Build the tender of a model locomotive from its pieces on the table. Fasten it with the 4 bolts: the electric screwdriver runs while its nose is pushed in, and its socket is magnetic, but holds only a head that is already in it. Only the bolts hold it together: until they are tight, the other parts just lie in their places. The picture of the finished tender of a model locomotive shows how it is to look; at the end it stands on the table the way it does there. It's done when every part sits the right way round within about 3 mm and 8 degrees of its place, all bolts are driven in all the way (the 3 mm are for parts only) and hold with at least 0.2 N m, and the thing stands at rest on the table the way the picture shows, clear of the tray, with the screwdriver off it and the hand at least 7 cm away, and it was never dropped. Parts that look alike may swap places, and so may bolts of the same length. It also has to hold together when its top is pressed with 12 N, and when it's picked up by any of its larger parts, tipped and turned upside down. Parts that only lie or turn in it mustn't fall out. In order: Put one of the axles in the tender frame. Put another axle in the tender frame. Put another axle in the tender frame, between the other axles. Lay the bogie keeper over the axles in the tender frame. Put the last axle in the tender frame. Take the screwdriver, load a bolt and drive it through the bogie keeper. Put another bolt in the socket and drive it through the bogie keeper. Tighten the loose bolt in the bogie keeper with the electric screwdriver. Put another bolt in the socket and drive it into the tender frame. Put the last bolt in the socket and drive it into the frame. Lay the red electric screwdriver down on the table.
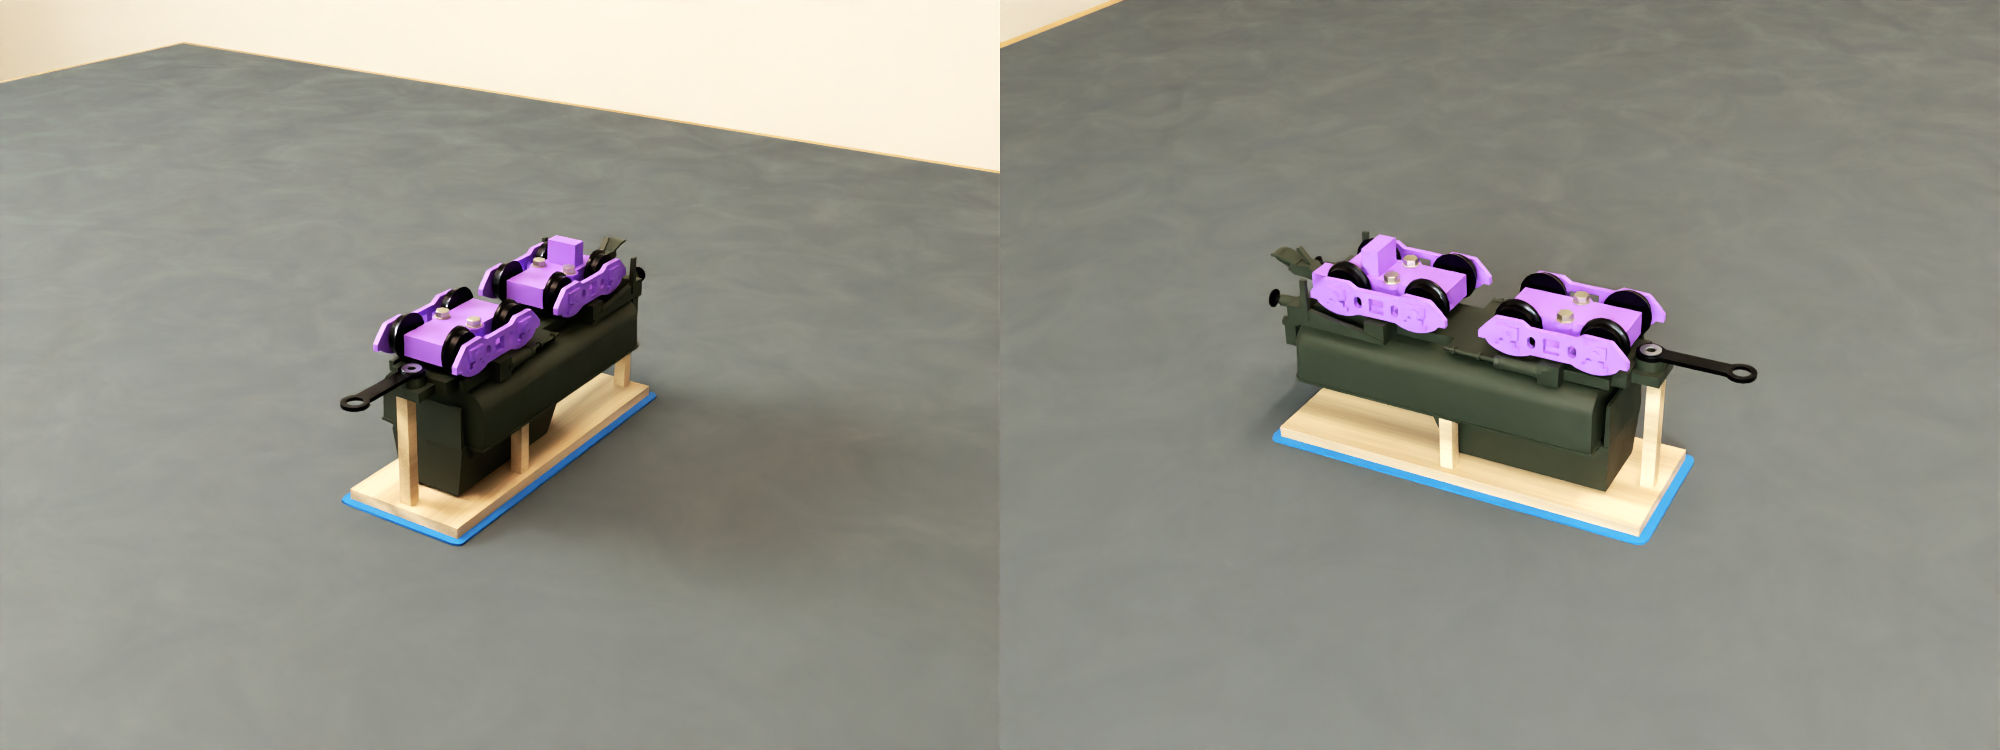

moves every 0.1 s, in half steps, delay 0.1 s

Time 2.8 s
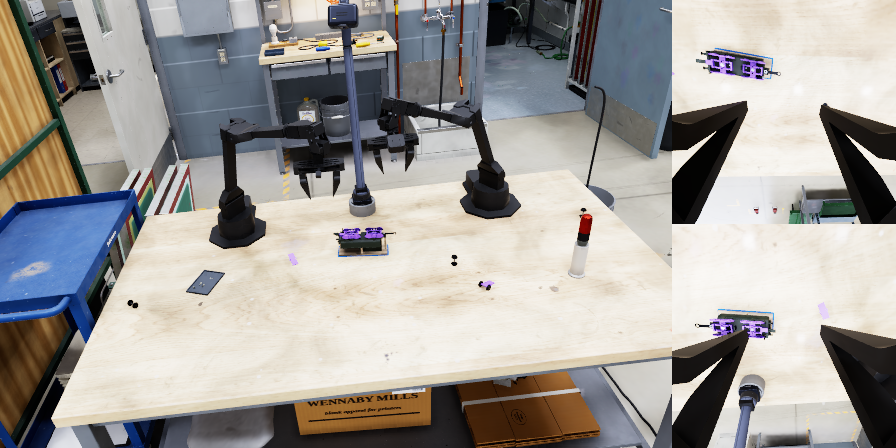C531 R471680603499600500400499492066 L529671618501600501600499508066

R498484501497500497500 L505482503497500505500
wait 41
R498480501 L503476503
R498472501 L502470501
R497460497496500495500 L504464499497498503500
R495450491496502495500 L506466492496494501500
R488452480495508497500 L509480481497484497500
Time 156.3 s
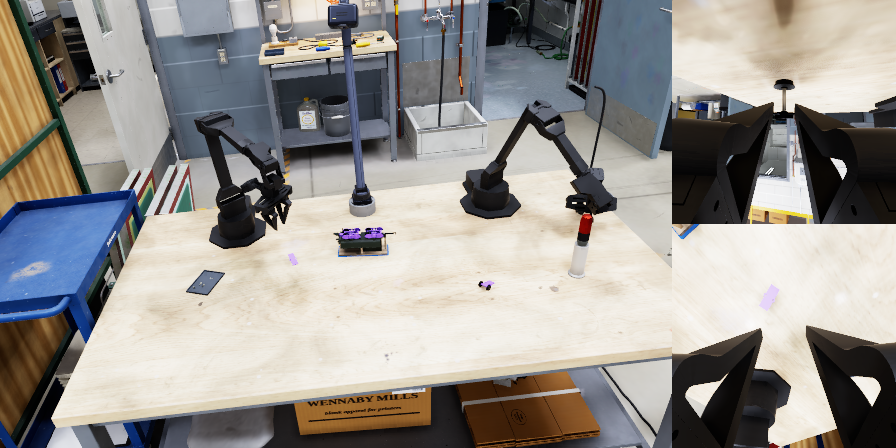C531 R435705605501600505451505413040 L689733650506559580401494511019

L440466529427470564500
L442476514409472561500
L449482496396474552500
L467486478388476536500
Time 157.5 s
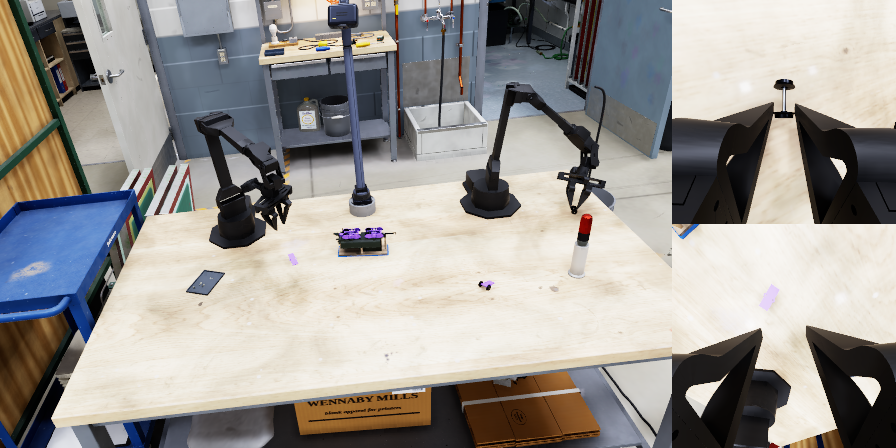C531 R435705605501600505451505413040 L687733647479581445403487519019

L534524517487476485500
L517516510
hold
hold
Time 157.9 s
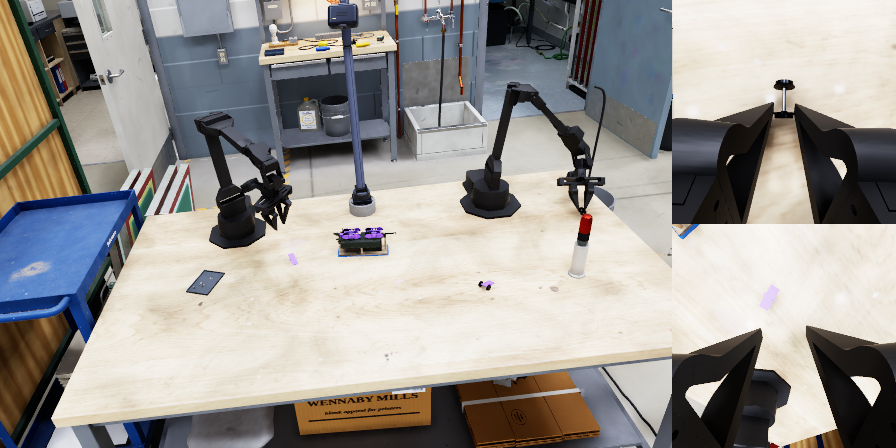C531 R435705605501600505451505413040 L693737649493578438400497507019

L502500501
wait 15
L502502501
L502506501
L502510501
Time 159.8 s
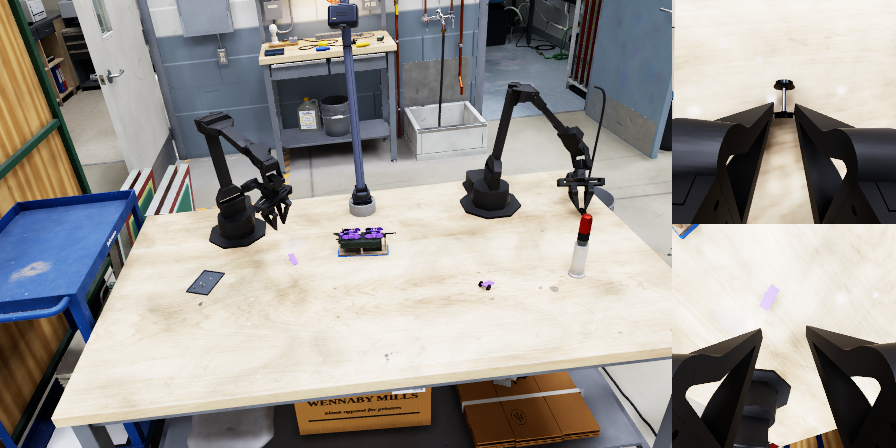C531 R435705605501600505451505413040 L693737649494578438400497507019

L503512503
L501514504
L499514502
L499512502
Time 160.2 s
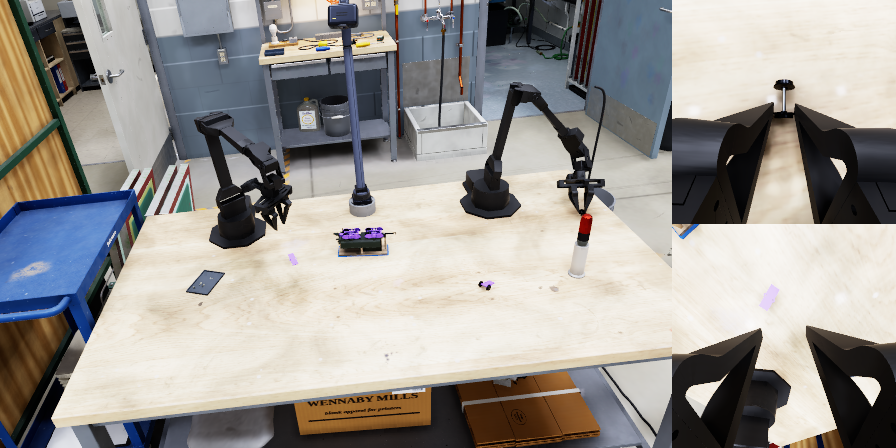C531 R435705605501600505451505413040 L693739650494578437400498507019

L500510500
hold
hold
hold
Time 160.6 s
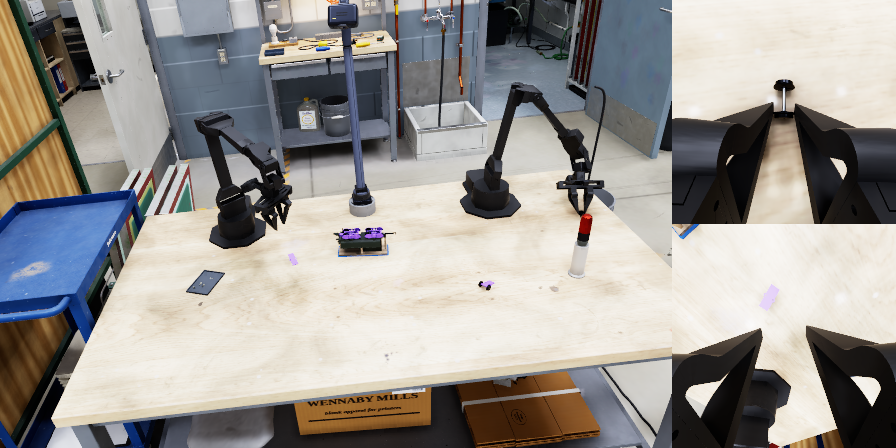C531 R435705605501600505451505413040 L693740650494577437400498507019

hold
hold
hold
hold
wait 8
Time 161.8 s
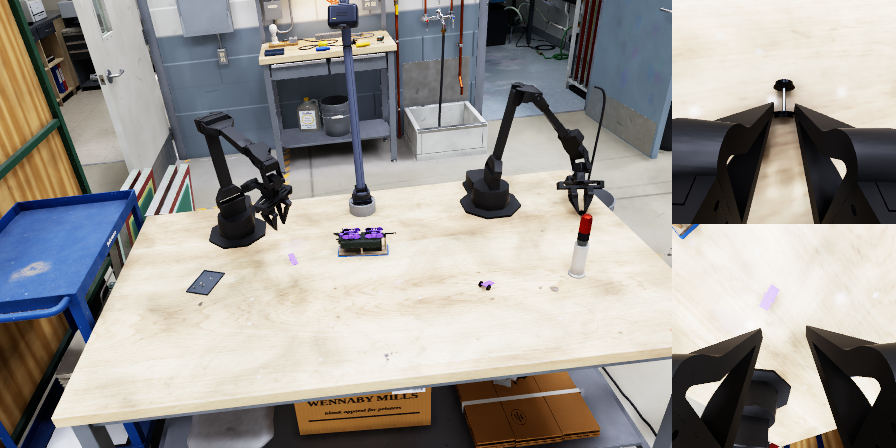C531 R435705605501600505451505413040 L693740649494577437400498506019

hold
hold
hold
L499504502502500499514
L499504502502500499511
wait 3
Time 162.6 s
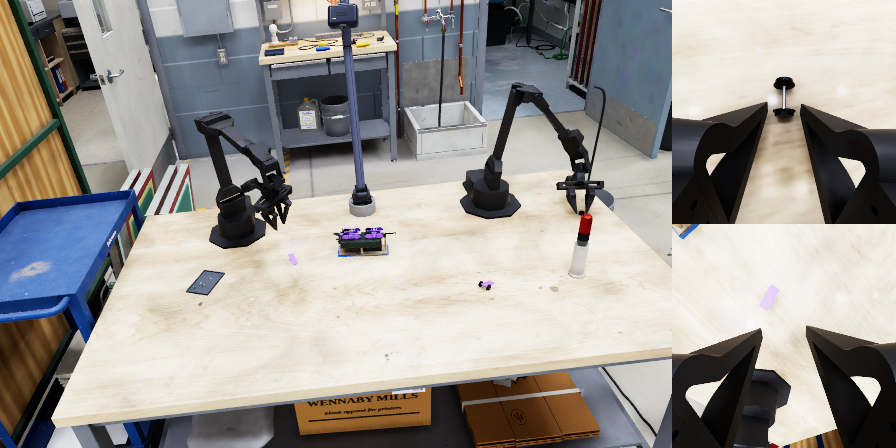C531 R435705605501600505451505413040 L693741650495578438400498506030

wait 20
L500500500
hold
hold
hold
L500498500
L508486500499500496500
L515470502500500492500
L513456501501506489500
L510444499506512486505
L494444500515524479500
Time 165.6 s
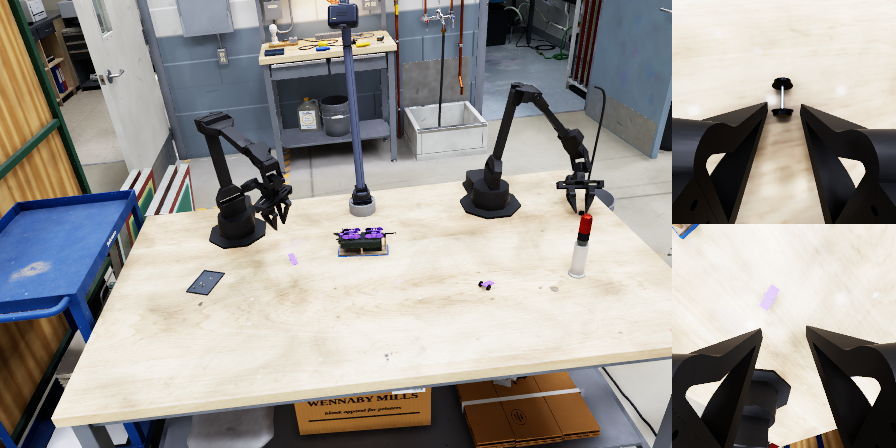C531 R435705605501600505451505413040 L693739650494578438400498508035

L475452499526538476500
L462462505538556466500
L455472509547570460500
L461478515553580452500
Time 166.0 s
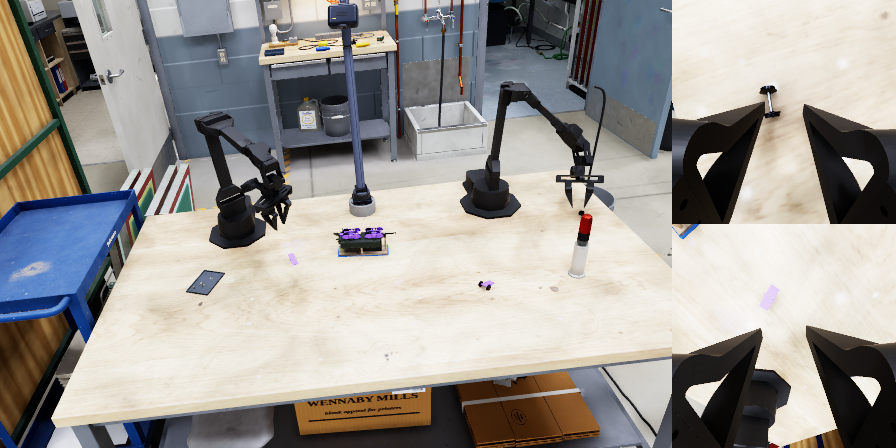C531 R435705605501600505451505413040 L688734651490589455406507533035

L474482518556586447504
L490482517554588441500
L504482513551590438503
L515480502545592438500
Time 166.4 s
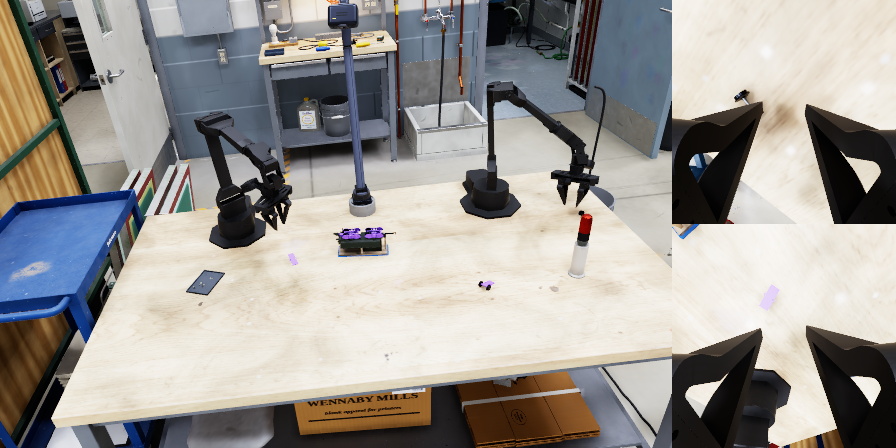C531 R435705605501600505451505413040 L684734654499598483429512570041

L524480489540592437500
L526482474531586441500
L527484463524580445500
L523494462515564458500
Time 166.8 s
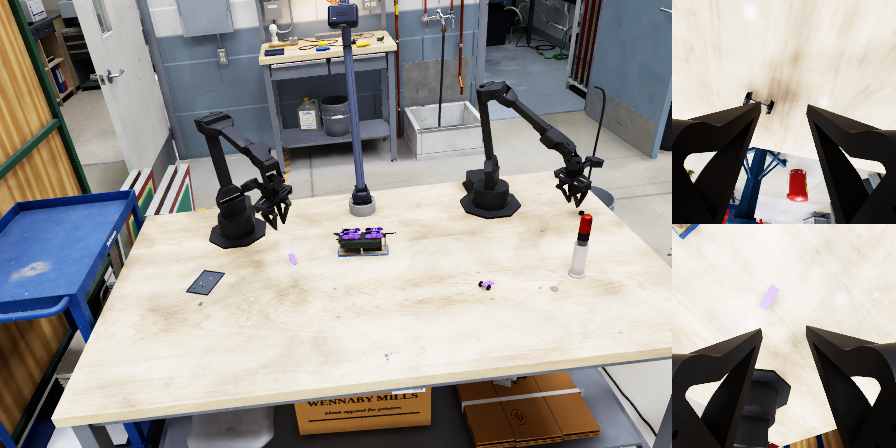C531 R435705605501600505451505413040 L687733652528596499478507597042

L515506467511550472505
L512512478508532483500
L507516490
L505514496503508497497
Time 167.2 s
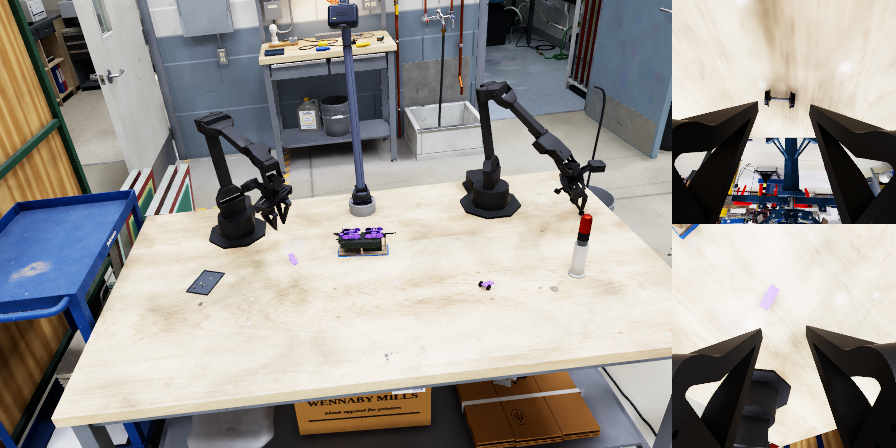C531 R435705605501600505451505413040 L689734648538592497499504600047

hold
hold
hold
hold
hold
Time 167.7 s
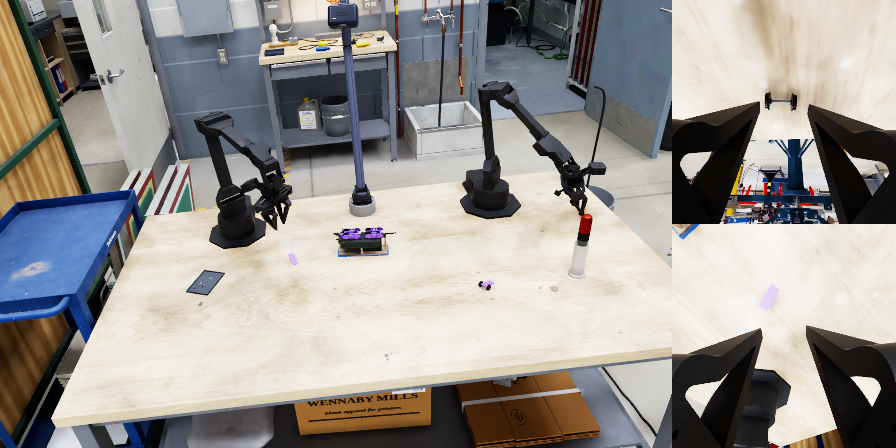C531 R435705605501600505451505413040 L690736648539592497501502600044

hold
hold
hold
hold
hold
hold
hold
hold
hold
L501500498
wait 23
L503500497
L505504495
L506508492
L506510490
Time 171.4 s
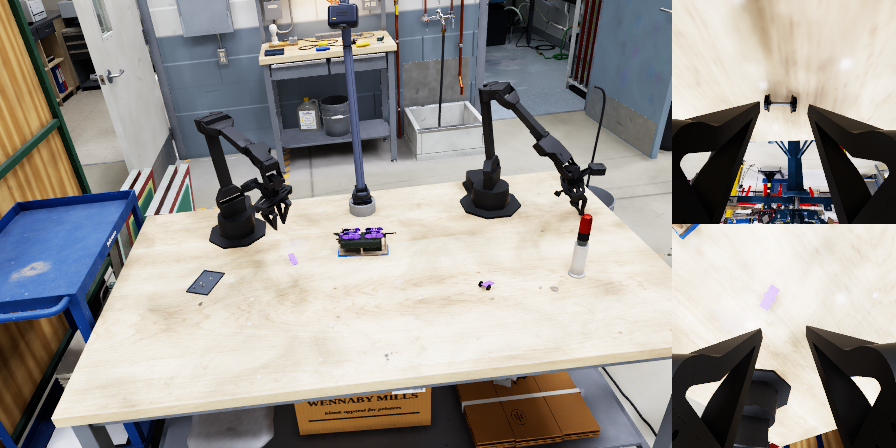C531 R435705605501600505451505413040 L690736648539592498501502600044

L507510490
L507510490
L508510492
L510508493
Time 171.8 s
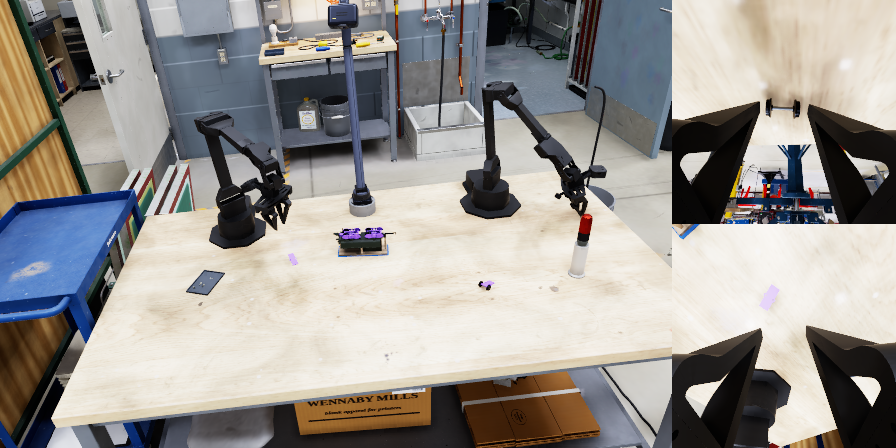C531 R435705605501600505451505413040 L690738648538592498500502600044

L511506495
hold
L509500495
hold
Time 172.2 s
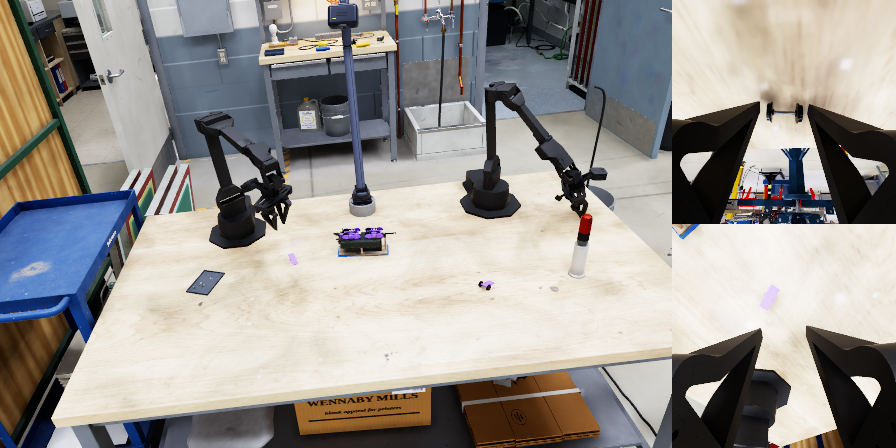C531 R435705605501600505451505413040 L691740647538592498501502600044

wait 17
L507494496
L513488494
L519480493
L519474493
